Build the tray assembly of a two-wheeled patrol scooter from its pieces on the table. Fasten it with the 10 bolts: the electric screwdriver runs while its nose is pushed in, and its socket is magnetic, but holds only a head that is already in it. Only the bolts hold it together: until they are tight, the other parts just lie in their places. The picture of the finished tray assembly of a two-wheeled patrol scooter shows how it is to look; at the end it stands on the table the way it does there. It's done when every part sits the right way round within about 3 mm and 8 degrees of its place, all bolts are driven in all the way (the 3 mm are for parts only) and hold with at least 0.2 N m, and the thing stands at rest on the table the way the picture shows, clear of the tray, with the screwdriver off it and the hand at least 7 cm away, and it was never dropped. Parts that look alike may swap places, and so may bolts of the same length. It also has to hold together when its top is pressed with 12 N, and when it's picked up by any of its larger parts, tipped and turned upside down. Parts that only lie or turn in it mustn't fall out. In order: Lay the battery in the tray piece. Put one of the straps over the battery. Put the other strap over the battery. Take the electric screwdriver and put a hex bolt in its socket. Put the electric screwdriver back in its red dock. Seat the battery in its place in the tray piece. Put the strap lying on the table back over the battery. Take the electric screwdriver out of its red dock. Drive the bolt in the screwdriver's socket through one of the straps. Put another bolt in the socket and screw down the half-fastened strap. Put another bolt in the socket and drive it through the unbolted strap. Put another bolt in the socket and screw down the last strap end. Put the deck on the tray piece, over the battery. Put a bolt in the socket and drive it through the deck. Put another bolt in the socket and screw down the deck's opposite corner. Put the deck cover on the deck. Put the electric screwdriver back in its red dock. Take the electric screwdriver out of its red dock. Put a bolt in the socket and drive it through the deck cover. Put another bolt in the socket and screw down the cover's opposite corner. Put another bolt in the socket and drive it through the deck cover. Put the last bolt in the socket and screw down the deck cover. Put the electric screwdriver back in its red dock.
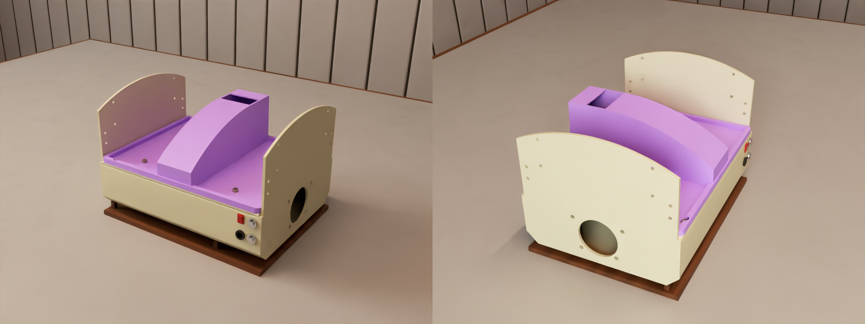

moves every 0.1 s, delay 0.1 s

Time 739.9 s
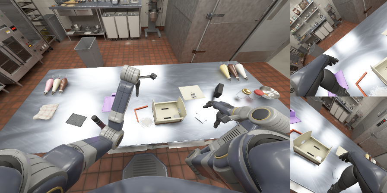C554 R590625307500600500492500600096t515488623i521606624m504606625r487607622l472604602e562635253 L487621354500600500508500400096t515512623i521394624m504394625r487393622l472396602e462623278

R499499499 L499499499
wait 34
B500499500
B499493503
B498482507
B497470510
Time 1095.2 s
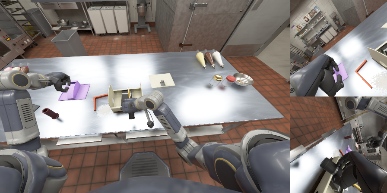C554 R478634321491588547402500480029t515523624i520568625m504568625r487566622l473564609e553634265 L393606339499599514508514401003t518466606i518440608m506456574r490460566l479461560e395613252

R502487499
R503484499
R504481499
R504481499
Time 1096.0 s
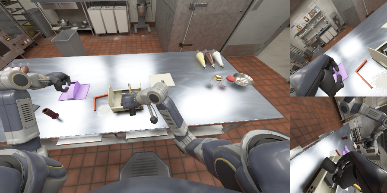C554 R482621321491588547402500480029t515523624i520568625m504568625r487566622l473564609e552631274 L393606339499599514508514401003t518466606i518440608m506456574r490460566l479461560e395613252

R523494502
R525498502
R526499502
R527499503
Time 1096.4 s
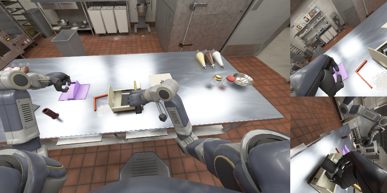C554 R492619323490588547402500480029t515523624i520568625m504568625r487566622l473564609e555632272 L393606339499599514508514401003t518466606i518440608m506456574r490460566l479461560e395613252

R527499504
R527499504
R527499503
R526499502
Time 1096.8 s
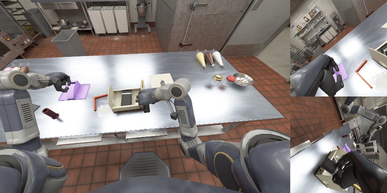C554 R504619325490588547402500480029t515523624i520568625m504568625r487566622l473564609e557633269 L393606339499599514508514401003t518466606i518440608m506456574r490460566l479461560e395613252

R525500502
R525500503
R525500502
R525500502500501500500
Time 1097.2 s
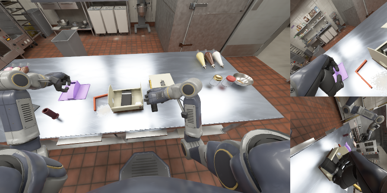C554 R515619327490588547402500480029t515523624i520568625m504568625r487566622l473564609e559633267 L393606339499599514508514401003t518466606i518440608m506456574r490460566l479461560e395613252

R524503503499502500500
R523507503499503499500
R521511503499504499500r500496499
R518514504499505500500
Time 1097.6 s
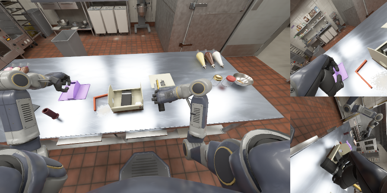C554 R525622328492588546401500483029t515523624i520568625m504568625r487566622l473564609e560634264 L393606339499599514508514401003t518466606i518440608m506456574r490460566l479461560e395613252

R514515506499506500500t501531489
R512516507499506499500m500490496
R512517506499506499500
R512518505498507500500
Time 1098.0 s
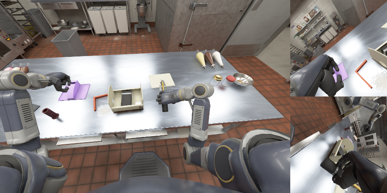C554 R532630331497589545400501492029t515523624i520568625m504568625r487566622l473564609e559635259 L393606339499599514508514401003t518466606i518440608m506456574r490460566l479461560e395613252

R512518505498507500500i501483495
R511518506499506500500
R511517506499506500500i500483495
R510516504499506500500
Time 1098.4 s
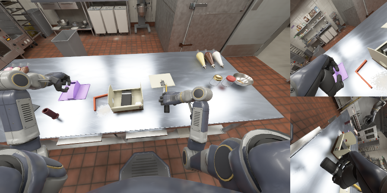C554 R537639334501591542400500502029t515523624i522568625m504568625r487566622l473564609e557636255 L393606339499599514508514401003t518466606i518440608m506456574r490460566l479461560e395613252

R509515503499505500500
R507515501499504500500
R505514500500503500500
R504513500500502500500
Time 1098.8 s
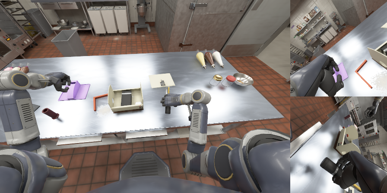C554 R540646336504592540400500509029t515523624i522568625m504568625r487566622l473564609e556636251 L393606339499599514508514401003t518466606i518440608m506456574r490460566l479461560e395613252

R502512500
R500511500
R500509499
R500506499
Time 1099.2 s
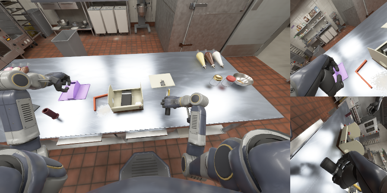C554 R541652336505592540401500511029t515523624i522568625m504568625r487566622l473564609e555636249 L393606339499599514508514401003t518466606i518440608m506456574r490460566l479461560e395613252

hold
hold
hold
hold
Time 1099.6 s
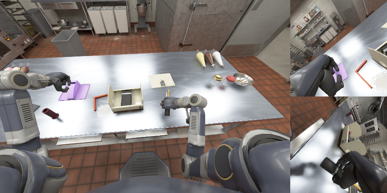C554 R541654336505592540401500511029t515523624i522568625m504568625r487566622l473564609e555636249 L393606339499599514508514401003t518466606i518440608m506456574r490460566l479461560e395613252

hold
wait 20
Rr501495499
hold
hold
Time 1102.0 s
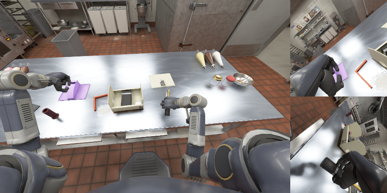C554 R541654336505592540401500511029t515523624i522568625m504568625r488566622l473564609e555636249 L393606339499599514508514401003t518466606i518440608m506456574r490460566l479461560e395613252

hold
Rt502531490
hold
hold
Rt501531489m500491497
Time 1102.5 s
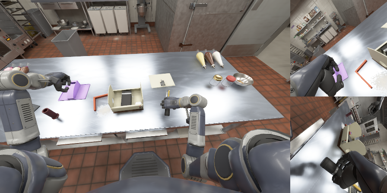C554 R541654336505592540401500511029t516523625i522568625m504568625r488565622l473564609e555636249 L393606339499599514508514401003t518466606i518440608m506456574r490460566l479461560e395613252

hold
Rt500531489
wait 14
Rt499531489
R501500499
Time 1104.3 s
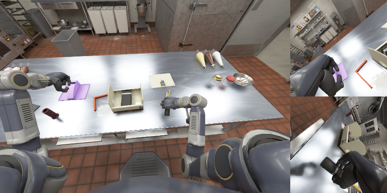C554 R541654336505592540401500511029t516523624i522568625m504568625r488565622l473564609e555636249 L393606339499599514508514401003t518466606i518440608m506456574r490460566l479461560e395613252

R503501498
R505503498
R507504498501499500500
R509505498
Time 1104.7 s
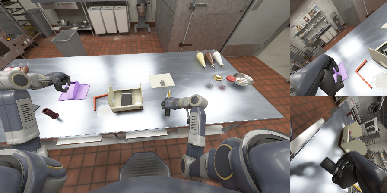C554 R543655336504591540400500510029t516523624i522568625m504568625r488566622l473564609e555636248 L393606339499599514508514401003t518466606i518440608m506456574r490460566l479461560e395613252

R510505498
R511504498500499499500
R511502497499499499500
R511500497498500500500
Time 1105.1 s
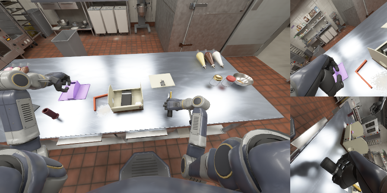C554 R547658336505592540400501509029t516523624i522568625m504568625r488566622l473564609e555636248 L393606339499599514508514401003t518466606i518440608m506456574r490460566l479461560e395613252

R512500497
R512500497498500500500
R512500497498500500500
R512499498498500501500
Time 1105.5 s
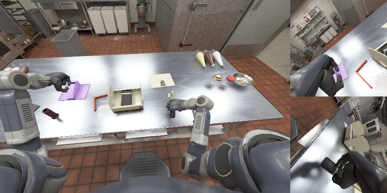C554 R552658335505593537400501509029t516523624i522568625m504568625r488566622l473564609e555636250 L393606339499599514508514401003t518466606i518440608m506456574r490460566l479461560e395613252

R512500498497500501500
R512501498497500500500
R512501497496500500500
R512501496495500500500r500495498
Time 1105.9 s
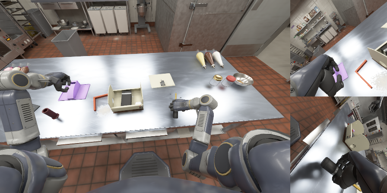C554 R557659334503595532400501509029t516523624i522568625m504568625r488566622l473564609e557636253 L393606339499599514508514401003t518466606i518440608m506456574r490460566l479461560e395613252

R511501497495500500500
R511502497495500501500t500531489
R511503498494500501500r500496499
R510503498493500501500
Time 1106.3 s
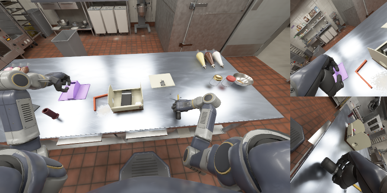C554 R562661333503597524400500509029t516523624i521568625m504568625r487565622l473564609e560635257 L393606339499599514508514401003t518466606i518440608m506456574r490460566l479461560e395613252

R510503498492500501500
R510503498492501501500
R508502499492501501500
R506501499492500501500
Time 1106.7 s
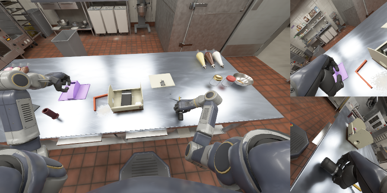C554 R566663332501599511400500509029t516523624i521568625m504568625r487566622l473564609e563634262 L393606339499599514508514401003t518466606i518440608m506456574r490460566l479461560e395613252

R505500500492500501500
R505500500492500501500
R504499500494500500500
R502499500495500500500
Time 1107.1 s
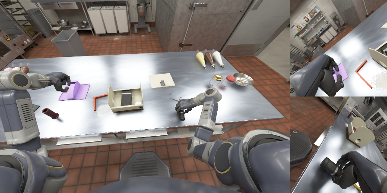C554 R568663332500600499400500509029t516523624i521568625m504568625r487566622l473564609e566632267 L393606339499599514508514401003t518466606i518440608m506456574r490460566l479461560e395613252

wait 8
Rr501495499
hold
hold
hold
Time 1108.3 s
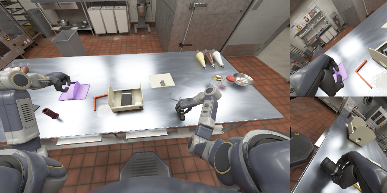C554 R568663332500600497400500509029t516523624i521568625m504568625r488566622l473564609e566632268 L393606339499599514508514401003t518466606i518440608m506456574r490460566l479461560e395613252

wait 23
Rr500495498
Rt501531489
hold
hold
hold
hold
Rr501496499
hold
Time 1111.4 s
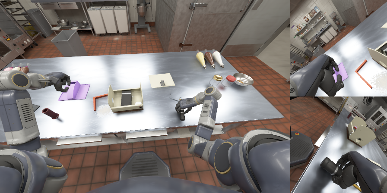C554 R568663332500600497400500509029t516523624i521568625m505568625r488566622l473564609e566632268 L393606339499599514508514401003t518466606i518440608m506456574r490460566l479461560e395613252

Rm501490496
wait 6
R501497499
R501494499
R501489499
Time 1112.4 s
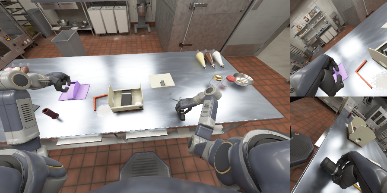C554 R568662332500600497400500509029t516523624i522568625m505568625r488566622l473564609e566632268 L393606339499599514508514401003t518466606i518440608m506456574r490460566l479461560e395613252

R500485500
R498482501498503501500e506497505
R493478503495508501500e509496505
R488476507492513501500
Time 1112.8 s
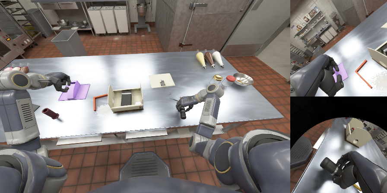C554 R567655333499600493401500515029t516523624i522568625m505568625r488566622l473564609e569630270 L393606339499599514508514401003t518466606i518440608m506456574r490460566l479461560e395613252

R483476511489517503500
R480477513488520504500
R480479513488521505500
R481480512489521506500
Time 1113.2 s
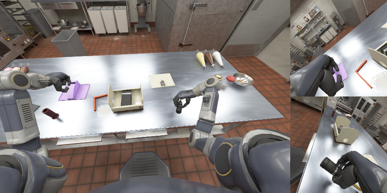C554 R558645338489597477410500543029t516523624i522568625m505568625r488566622l473564609e568628276 L393606339499599514508514401003t518466606i518440608m506456574r490460566l479461560e395613251

R482481510489521507500e498498506
R482481509490521508500
R481481509491521508500
R481480508491520509500
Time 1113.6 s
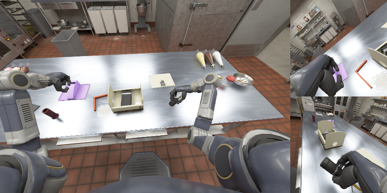C554 R549637342469590469428500570029t516523624i522568625m505568625r488566622l473564609e566628278 L393606339499599514508514401003t518466606i518440608m506456574r490460566l479461560e395613251

R482481507491520510500
R482481508492521511500
R481480509494521511500t502531489
R482479509495521512500
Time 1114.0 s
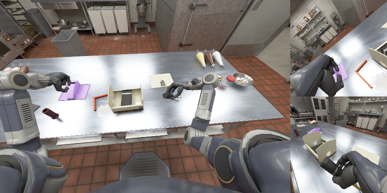C554 R539628346446579472454500589029t516523624i522568625m505568625r488566622l473564609e562629276 L393606339499599514508514401003t518466606i518440608m506456574r490460566l479461560e395613251

R483479507495521512500
R483480506496520513500
R482482505497520513500
R481483505498521513500
